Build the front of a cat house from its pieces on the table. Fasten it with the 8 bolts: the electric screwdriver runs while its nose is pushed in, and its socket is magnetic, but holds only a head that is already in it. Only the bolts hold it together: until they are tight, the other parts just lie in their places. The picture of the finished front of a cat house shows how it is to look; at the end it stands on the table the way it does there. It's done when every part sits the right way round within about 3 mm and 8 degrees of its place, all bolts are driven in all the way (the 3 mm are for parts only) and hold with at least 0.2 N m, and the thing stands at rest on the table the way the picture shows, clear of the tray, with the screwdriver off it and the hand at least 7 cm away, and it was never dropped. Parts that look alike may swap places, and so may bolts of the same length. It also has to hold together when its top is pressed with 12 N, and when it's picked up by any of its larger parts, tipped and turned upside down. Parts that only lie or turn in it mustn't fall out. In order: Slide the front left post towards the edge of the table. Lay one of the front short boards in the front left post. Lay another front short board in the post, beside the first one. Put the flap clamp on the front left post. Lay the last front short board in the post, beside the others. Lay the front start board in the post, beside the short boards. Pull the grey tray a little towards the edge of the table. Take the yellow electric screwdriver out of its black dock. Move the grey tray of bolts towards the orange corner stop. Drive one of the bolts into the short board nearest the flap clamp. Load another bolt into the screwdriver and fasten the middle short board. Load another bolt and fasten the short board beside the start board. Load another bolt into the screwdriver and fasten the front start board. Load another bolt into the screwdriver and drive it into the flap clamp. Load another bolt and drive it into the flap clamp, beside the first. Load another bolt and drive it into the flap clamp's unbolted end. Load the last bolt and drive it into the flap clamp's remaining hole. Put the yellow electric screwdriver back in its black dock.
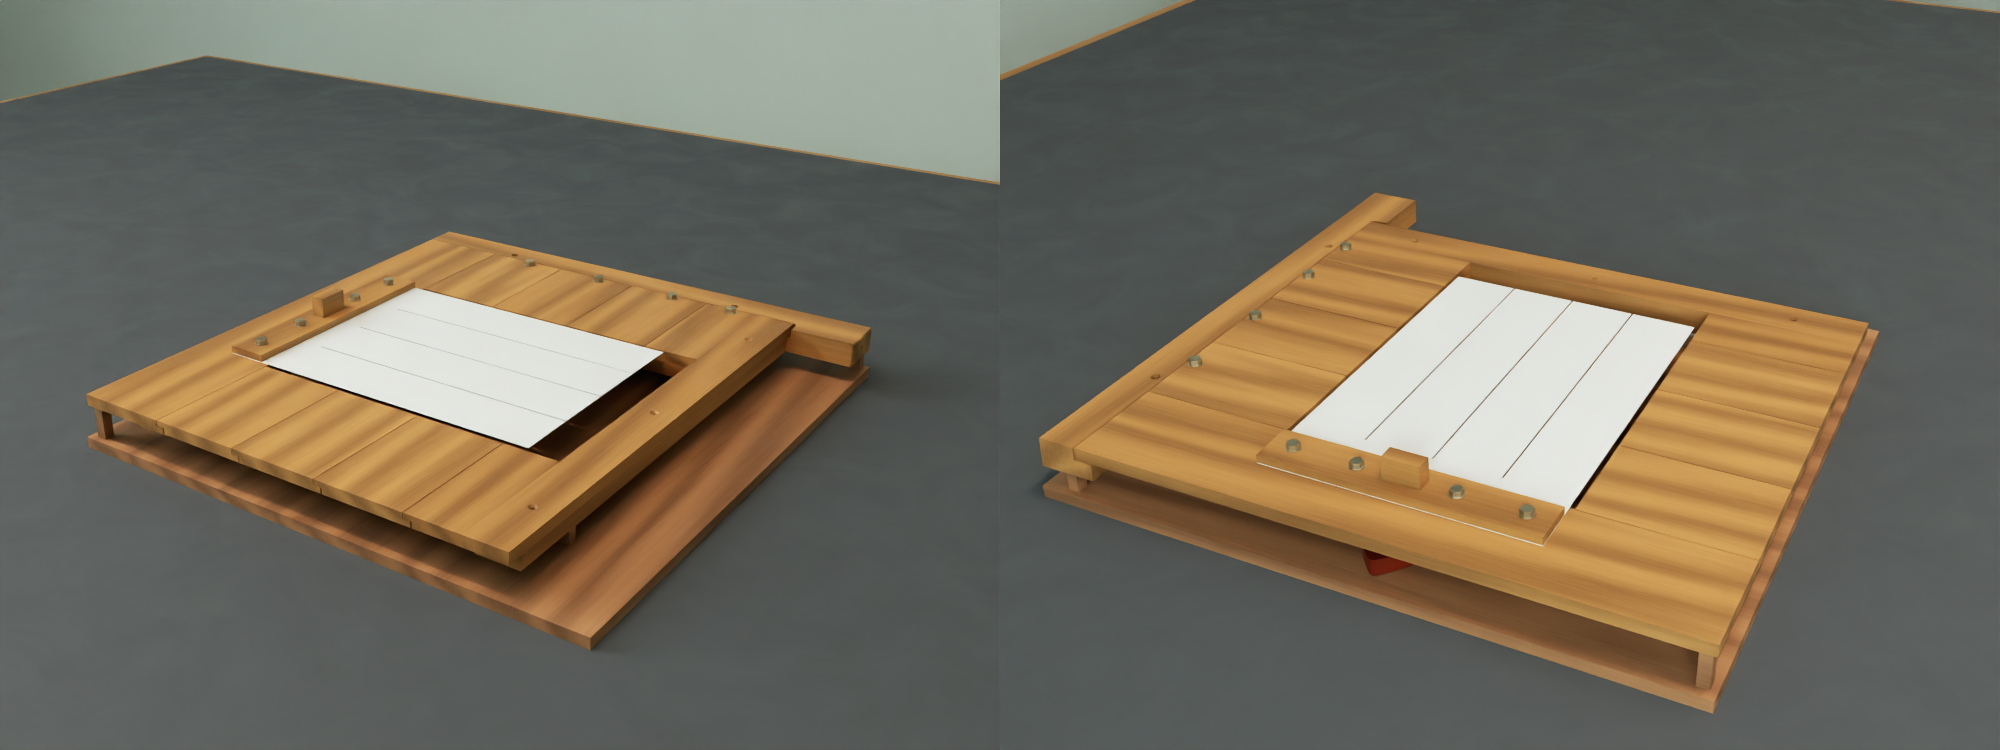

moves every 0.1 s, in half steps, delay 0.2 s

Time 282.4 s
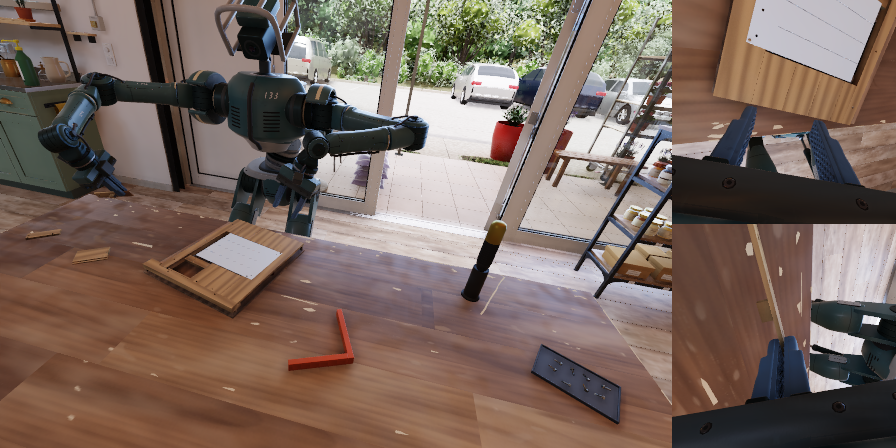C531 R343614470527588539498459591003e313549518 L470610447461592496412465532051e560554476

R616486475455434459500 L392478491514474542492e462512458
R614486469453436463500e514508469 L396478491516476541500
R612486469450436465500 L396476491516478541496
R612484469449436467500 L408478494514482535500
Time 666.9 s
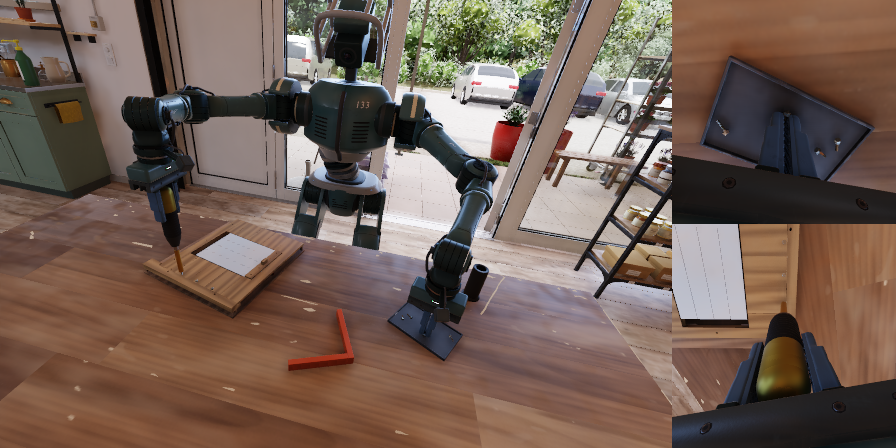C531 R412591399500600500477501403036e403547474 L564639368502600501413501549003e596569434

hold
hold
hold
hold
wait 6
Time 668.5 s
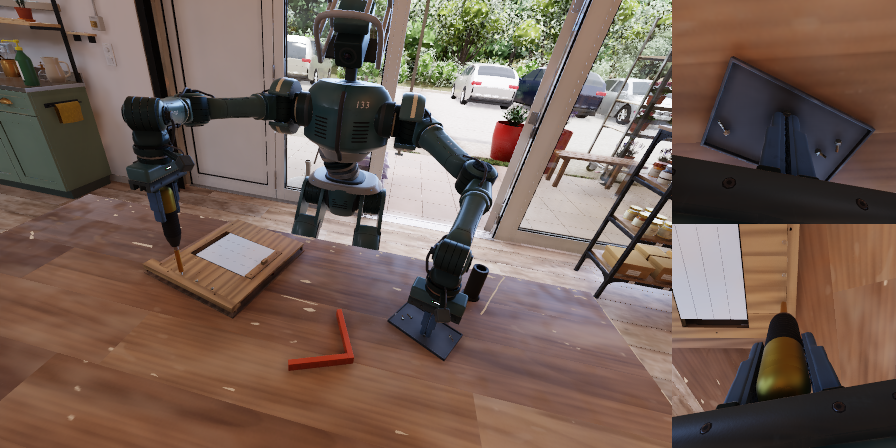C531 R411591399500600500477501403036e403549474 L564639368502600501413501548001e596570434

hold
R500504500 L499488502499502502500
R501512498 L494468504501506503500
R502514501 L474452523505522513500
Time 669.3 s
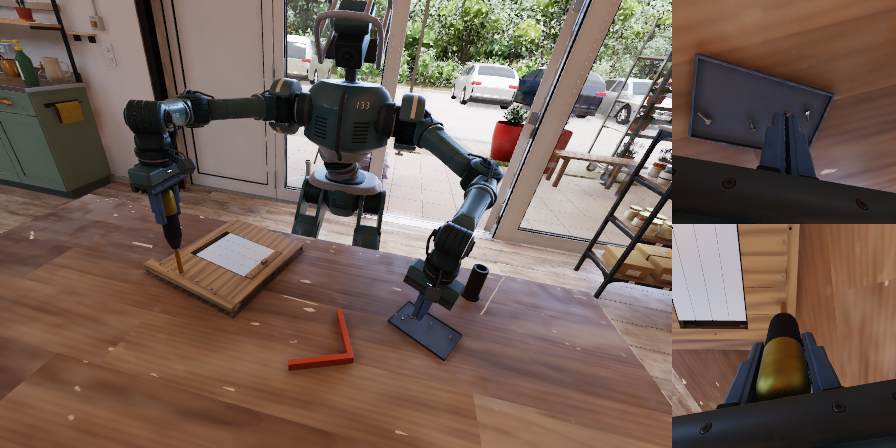C531 R412593399500600500477500403036e403549474 L557630374490599507426488567001e600569435

L418476585505570560500
L418480581501564564500
L418478576496560569500
L424480573490556573500
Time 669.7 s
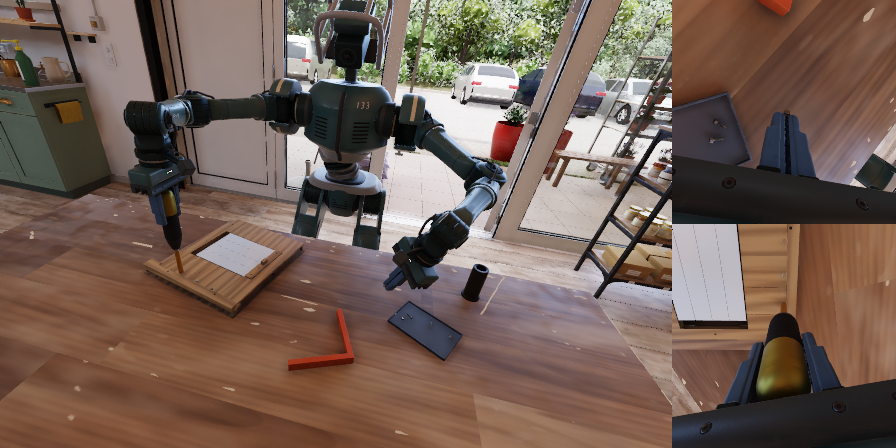C531 R412593399500600500477500403036e403550474 L542625388464591521469468589001e605572439

L428482570486552573500
L428482570482544576500
L424480573479538578500
L427482572476532579500
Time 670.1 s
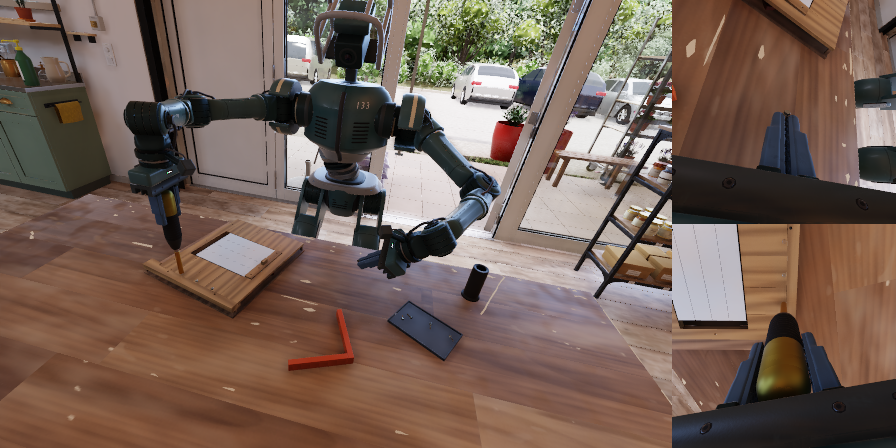C531 R412593399500600501477500403036e403550474 L523621404433564538530476592001e606582444

R500510500 L431484567475526577500
L445486552477518564500
L459488536482510549500
L477492520489506528500
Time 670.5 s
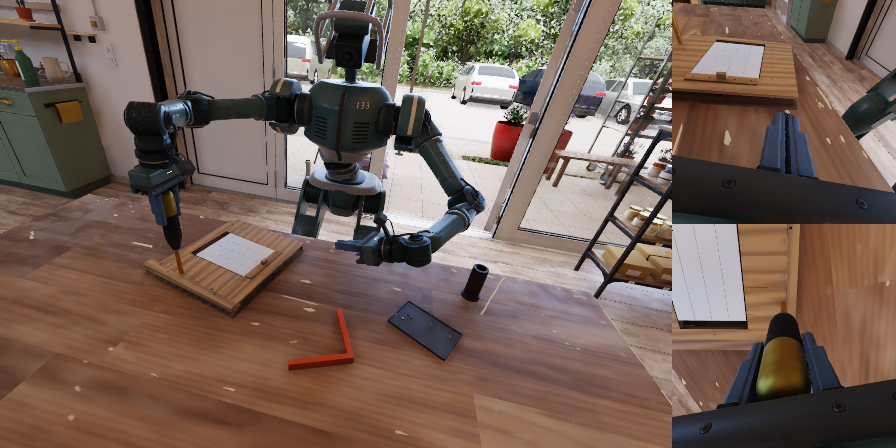C531 R412593399500600501477500403036e403550474 L509617417417533546551511585001e604595450

hold
hold
R500510500
hold
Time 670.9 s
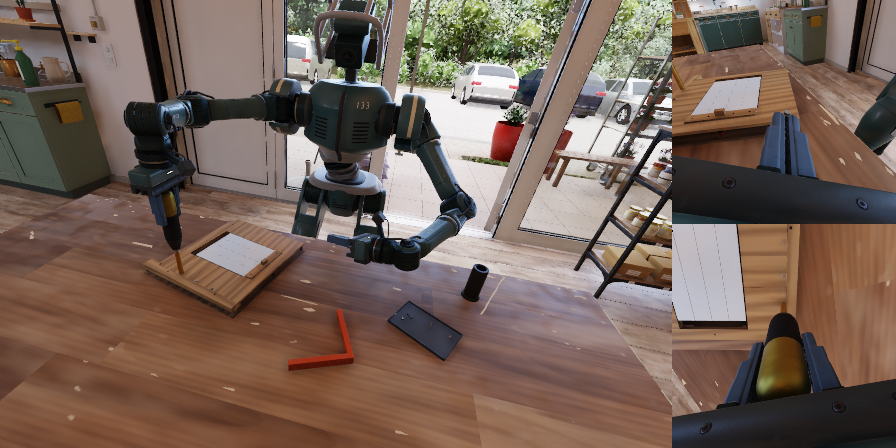C531 R412593399500600501477500403036e403550474 L503615423414517548551530580001e600601454

R500508500
hold
hold
R500508500
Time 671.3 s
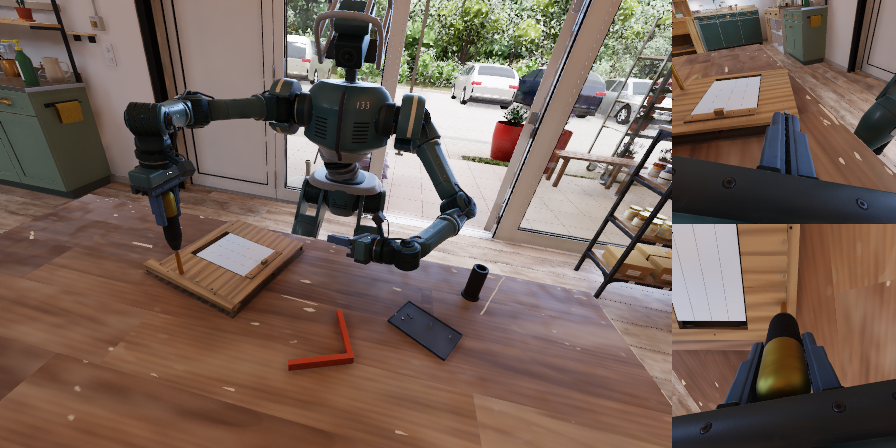C531 R412594399500600500477500403036e403550474 L503615423414517548551530580001e600601453

R500510500
hold
R500510500
hold
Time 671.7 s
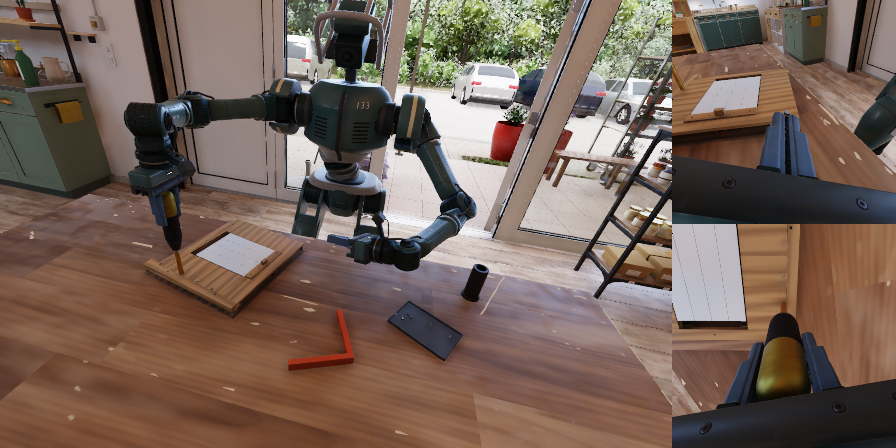C531 R412594399500600500477500403036e403550474 L503615422414518548551530580001e600601453

hold
R500510500
R499510502
hold
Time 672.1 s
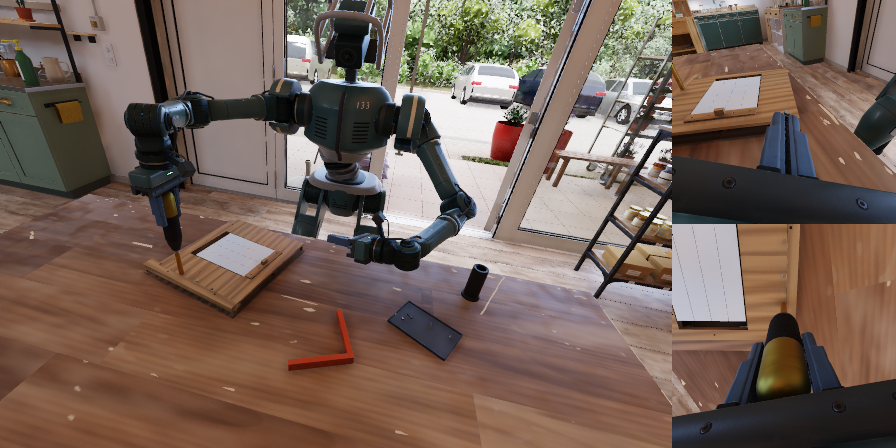C531 R412594399500600500477500403036e403550474 L503615422414518548551530580001e600601453

hold
hold
R500510500501502498500
hold
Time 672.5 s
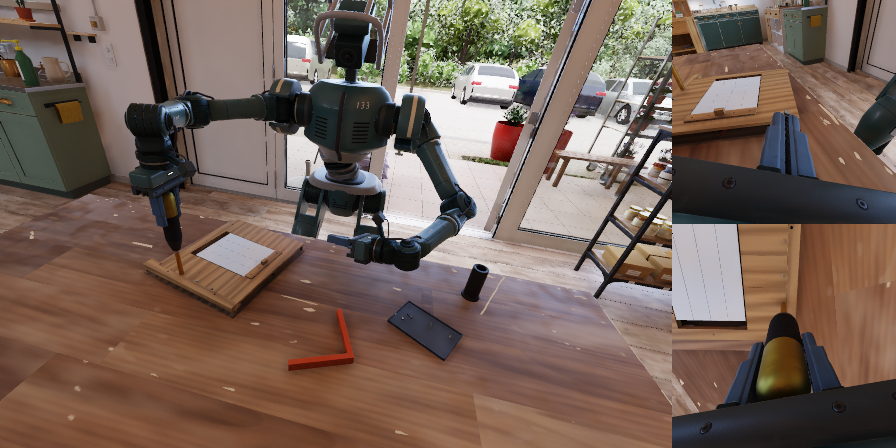C531 R412594399500600500478500402036e402550474 L503615422414518548551530580001e600601453

hold
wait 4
R500502500
R500496500
R500496500501496498500
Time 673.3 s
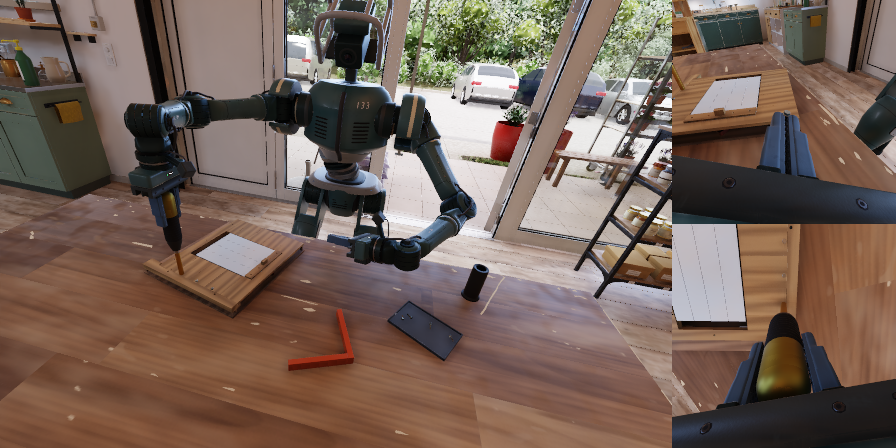C531 R412594399500600500477500403036e402550474 L503615422414518548551530580001e600601453

R500500500500494500500
R500498500
hold
R499490502
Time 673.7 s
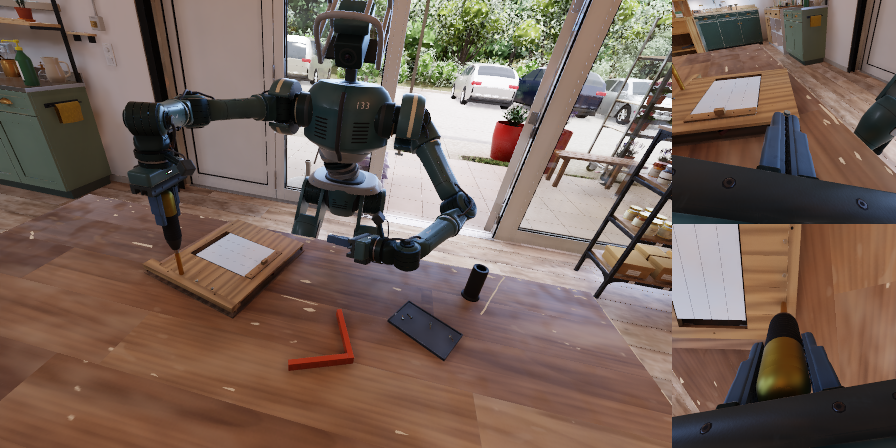C531 R412593399500600501479501402036e403550474 L503615422414518548551530580001e600601453

R499482502
R499480502
hold
hold
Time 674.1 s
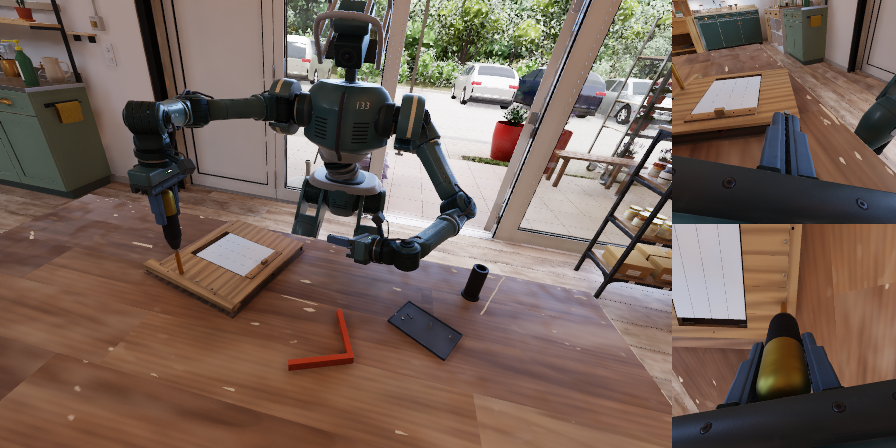C531 R411592399500600500480501402036e402549474 L503616422414518548551530580001e600601453

hold
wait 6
R500492500
R502474501
R510456502500502500500
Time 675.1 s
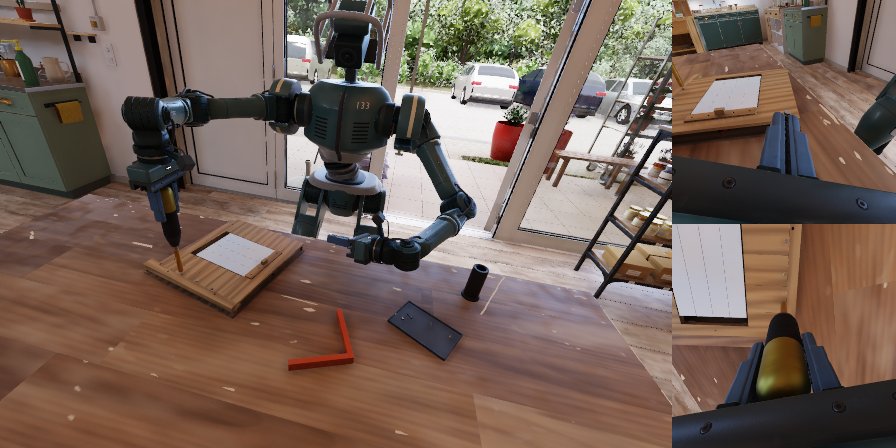C531 R411591399500600501480501402036e402549474 L503615422414518548551530580001e600601453

R538444509500508500500
R566446515500516500500
R586458523500520500500
R596472527500524500500
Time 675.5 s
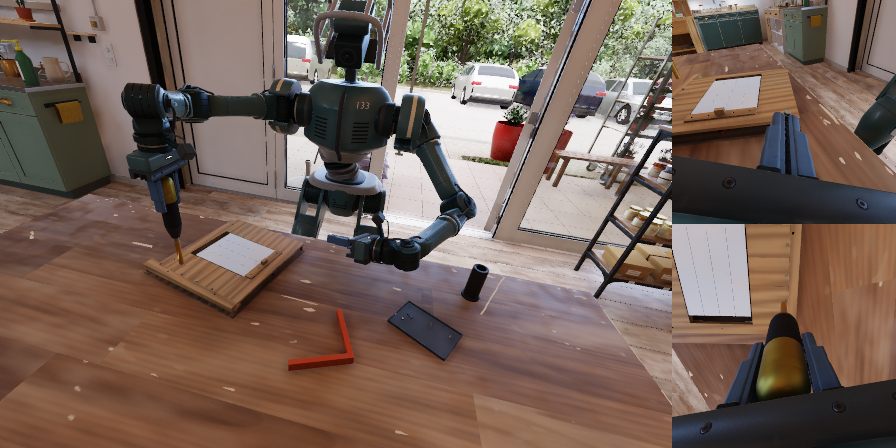C531 R414584400500600501477501403036e403546473 L503615422414518548551530580001e600601453

R599484529501524498500e506478496
R601488530501524498500
R601488530500524500500
R604488529500526500500e525476485
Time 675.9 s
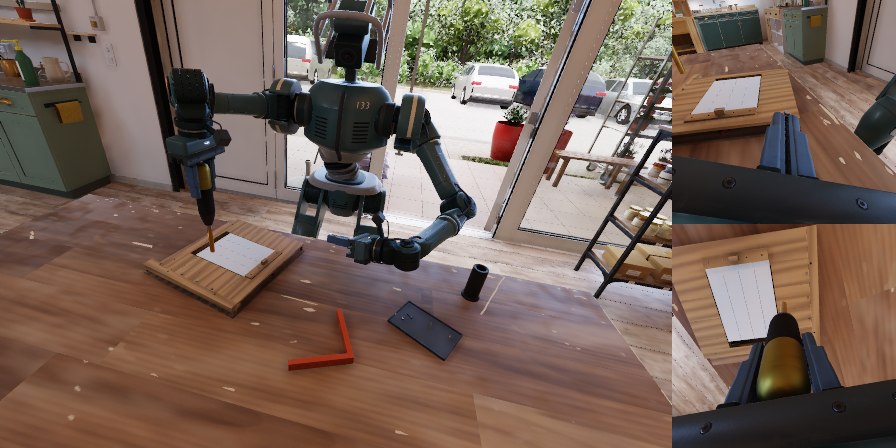C531 R433578405500600501462501408036e405543472 L503615422414517548551530580001e600601454

R599480529500526500500e528464487
R596476532500526500500
R594478531500524500500
R599482529501524498500
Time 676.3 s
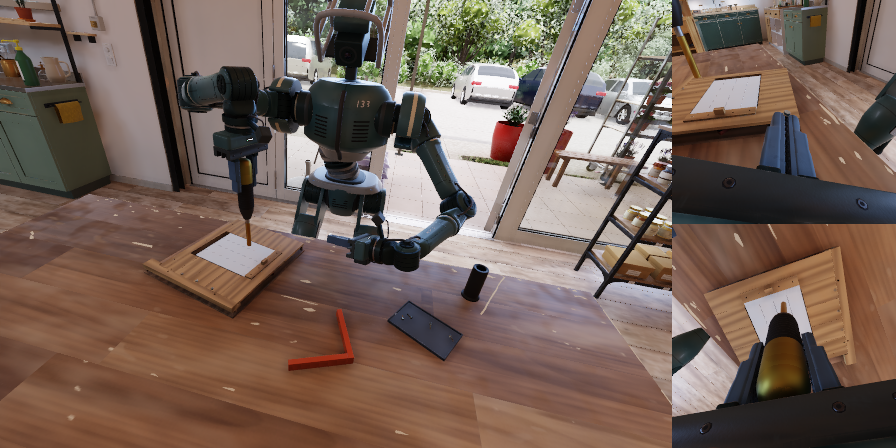C531 R454575412500600500446500416036e409537470 L503616422414518548551530580001e600601454

R602486528501526498500
R602486528500526500500
R601484530500524500500
R599484529498524499500
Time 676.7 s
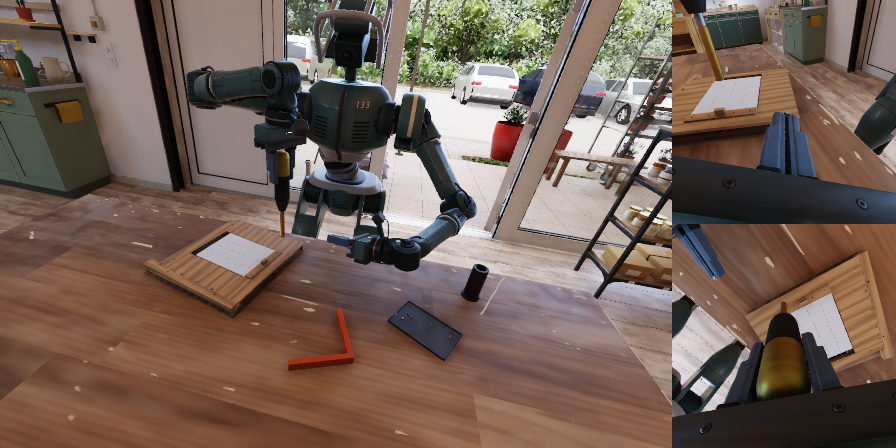C531 R474572418501600501432501427036e418534464 L503615422414518548551530580001e600601453

R596486527498524499500
R588490524500522500500e562478485
R559500516500514500500
R531508510500508500500
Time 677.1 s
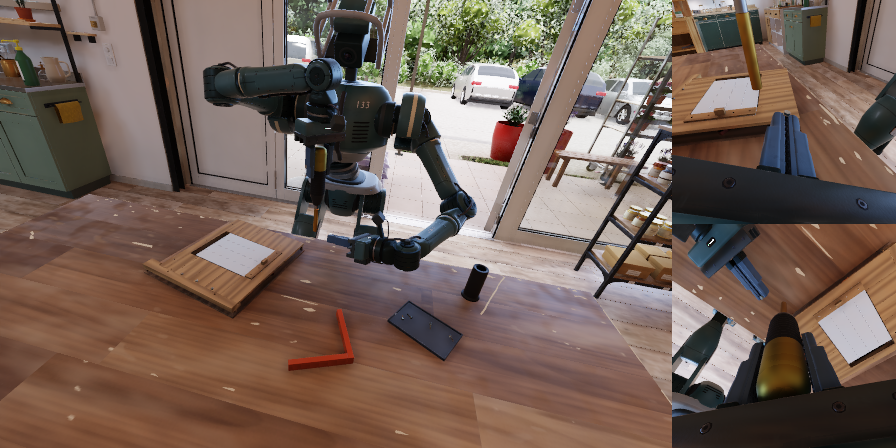C531 R495569424501600500420500440036e431530459 L503615422414518548551530580001e600601453

R509508504
hold
R500498500
hold
